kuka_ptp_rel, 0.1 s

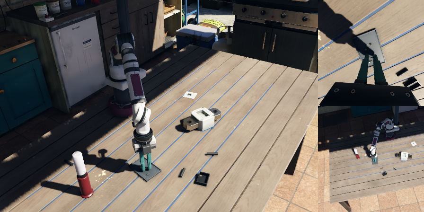R joints 38 52 84 -14 51 -16, 374 -288 25, 0 0 -100, 58 82 0, 13. Camera 943 -900 860, -52 65 -56, 80 60 -4

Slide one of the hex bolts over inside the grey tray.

PTP_REL {A1 0.29, A2 0.01, A3 0.14, A4 0.14, A5 -0.17, A6 -6.35}
GRIP(9.5)
